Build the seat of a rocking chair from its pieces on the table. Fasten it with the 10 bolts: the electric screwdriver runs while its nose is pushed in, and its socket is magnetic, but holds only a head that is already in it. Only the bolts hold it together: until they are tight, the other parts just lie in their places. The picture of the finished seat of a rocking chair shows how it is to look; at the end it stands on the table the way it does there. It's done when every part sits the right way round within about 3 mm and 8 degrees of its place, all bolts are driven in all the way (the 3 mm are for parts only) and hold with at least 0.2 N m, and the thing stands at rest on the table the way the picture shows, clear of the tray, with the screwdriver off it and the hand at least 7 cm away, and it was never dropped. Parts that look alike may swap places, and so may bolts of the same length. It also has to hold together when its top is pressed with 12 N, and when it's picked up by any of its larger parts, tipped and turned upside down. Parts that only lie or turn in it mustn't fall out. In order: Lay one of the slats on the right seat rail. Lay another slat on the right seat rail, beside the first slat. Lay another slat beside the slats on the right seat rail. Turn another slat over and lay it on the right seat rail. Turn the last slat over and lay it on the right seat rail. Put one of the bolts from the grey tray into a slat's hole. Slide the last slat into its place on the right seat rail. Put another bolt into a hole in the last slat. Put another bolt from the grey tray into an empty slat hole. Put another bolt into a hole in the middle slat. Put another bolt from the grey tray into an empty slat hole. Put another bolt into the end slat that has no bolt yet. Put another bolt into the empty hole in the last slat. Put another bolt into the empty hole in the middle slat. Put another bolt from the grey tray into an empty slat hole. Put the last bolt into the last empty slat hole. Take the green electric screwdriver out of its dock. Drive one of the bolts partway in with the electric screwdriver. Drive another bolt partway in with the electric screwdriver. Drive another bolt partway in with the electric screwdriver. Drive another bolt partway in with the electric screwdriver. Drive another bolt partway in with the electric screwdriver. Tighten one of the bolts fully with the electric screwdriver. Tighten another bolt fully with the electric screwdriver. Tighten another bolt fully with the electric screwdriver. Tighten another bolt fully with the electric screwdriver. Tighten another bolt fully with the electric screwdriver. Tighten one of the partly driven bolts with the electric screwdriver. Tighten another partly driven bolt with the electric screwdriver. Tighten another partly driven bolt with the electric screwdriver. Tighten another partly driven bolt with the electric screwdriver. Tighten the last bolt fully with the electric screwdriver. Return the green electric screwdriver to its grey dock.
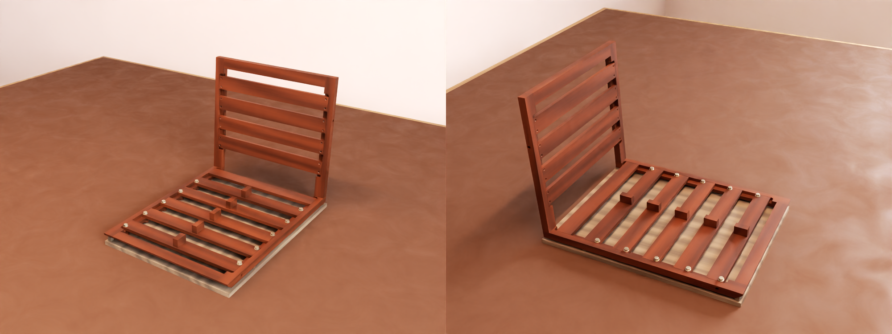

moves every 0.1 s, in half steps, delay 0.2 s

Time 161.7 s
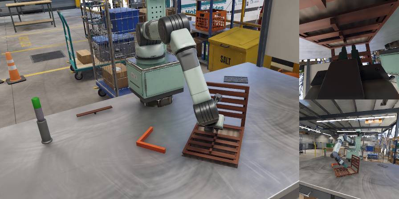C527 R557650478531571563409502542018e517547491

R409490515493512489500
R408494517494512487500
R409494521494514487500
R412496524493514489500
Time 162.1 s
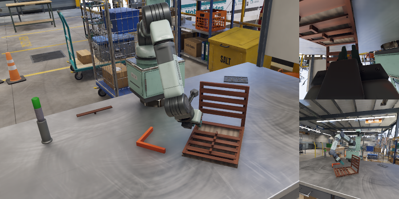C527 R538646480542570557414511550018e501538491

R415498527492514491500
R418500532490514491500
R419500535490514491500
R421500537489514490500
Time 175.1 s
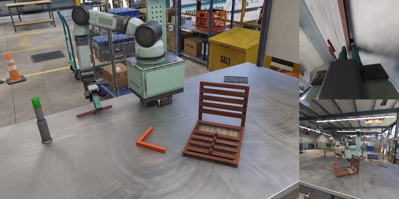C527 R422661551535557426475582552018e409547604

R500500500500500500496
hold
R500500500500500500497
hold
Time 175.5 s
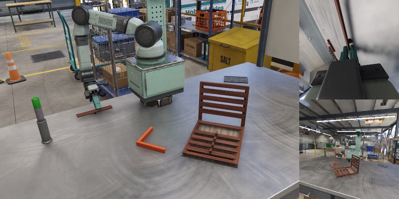C527 R422661550535557426475582552010e409547604

hold
hold
R499500502500500500497
R499498502
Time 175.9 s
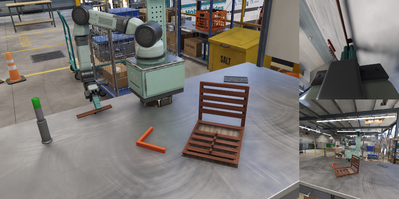C527 R423661550536557426475582551006e409547604

R499496502
R500492500
R501488498
R501486498502500501505
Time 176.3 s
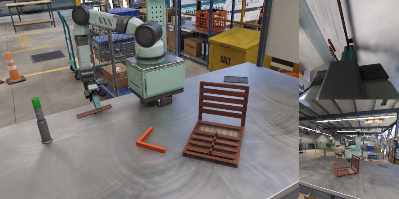C527 R423660550536557426475582551004e410547604

R501484498
R501486498
R501486498
R498488499
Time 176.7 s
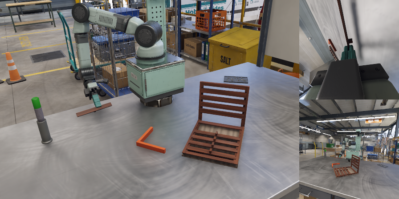C527 R423658550535558426475582552004e410543603

R498492499
hold
hold
hold
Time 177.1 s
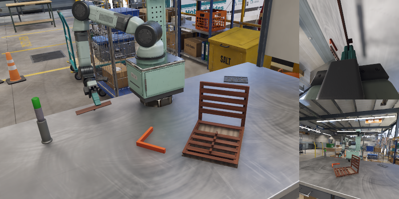C527 R423655550535558426475582552004e411541603

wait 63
R500500500504500501500
R499502502509500505500
R499502502518500510500
R500502500530500516500
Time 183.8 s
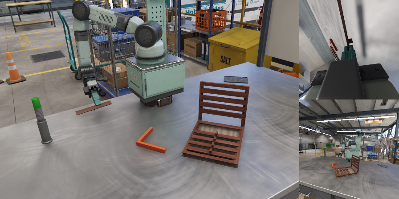C527 R423655550535558427475581553004e411540602

R501504498539500521500
R503504499546498526500
R503502499550498527500
R501500496551498529500
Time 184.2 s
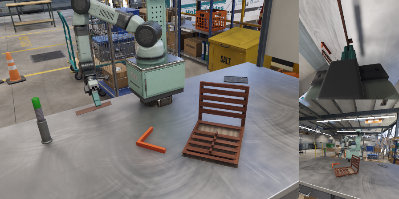C527 R422656550527576441466565568004e413531596

R503500499550496529500
R501500503542498526500
R500504500535498522500
R498512499529498520500
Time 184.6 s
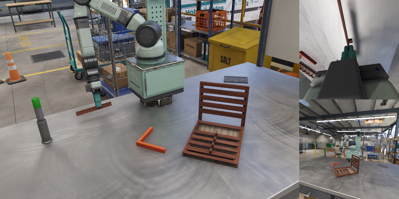C527 R423656549510596474455528585004e417522590

R498516499521500513500
R498516499510500508500
R498514499
hold
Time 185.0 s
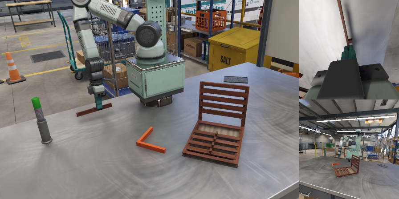C527 R423658549496600495452502588004e414527586

hold
hold
hold
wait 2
R500502500
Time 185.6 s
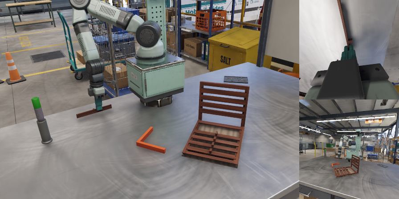C527 R423660549495600497452500588004e412529586

R502506501
R500506500
R500504500
R500504500
R501504498
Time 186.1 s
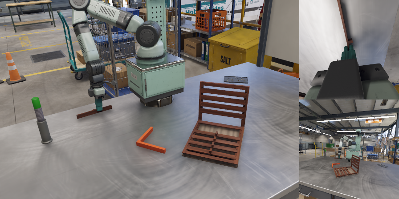C527 R423661549495600497452500588004e412530586

R500504500
hold
R500502500
R500504500
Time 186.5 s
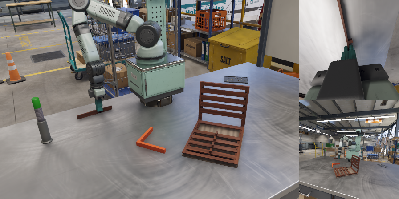C527 R423662549495600497452500588004e411531586

R500504500
R500500500
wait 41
R500500500500500500514
hold
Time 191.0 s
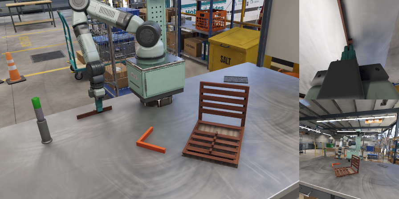C527 R423662549495600497452500588004e411531586

hold
hold
R500496500
R499488502
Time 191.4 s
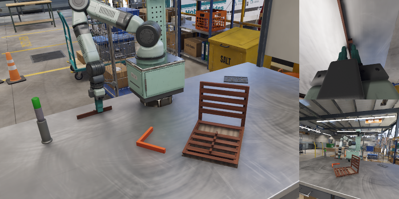C527 R423662549495600497452500588018e411531586

R499476502498496499500
R494468504496482494500
R490466505489468490500
R485476508480454489500
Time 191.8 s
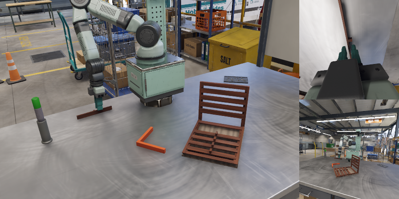C527 R423658549496600495449502586018e413528585

R482486509476444490512
R482490511471440493500
R484490512470440496500e500500500
R485494514467442498500
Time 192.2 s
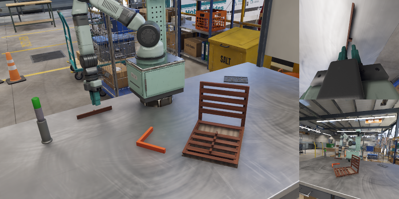C527 R419654551507598481422518560018e419517578

R483494513466444502500
R482492515462444507500
R485492514461444510500
R485492514460448512500
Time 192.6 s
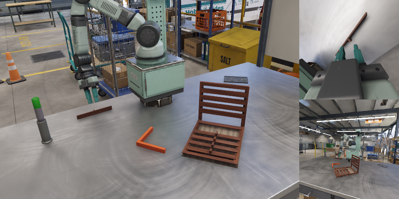C527 R416652554520591463405527515030e419518583

R486494512460452512500
R488498511462458515500
R492504504468466515500
R497514495475474513500e491540533
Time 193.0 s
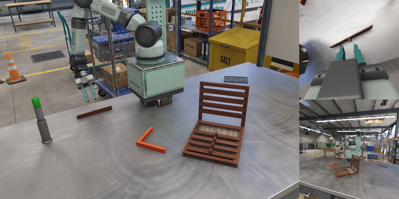C527 R412650557530579446406516470030e417525598

R501518490480482508500
R503518490488490505500
R504514493
hold
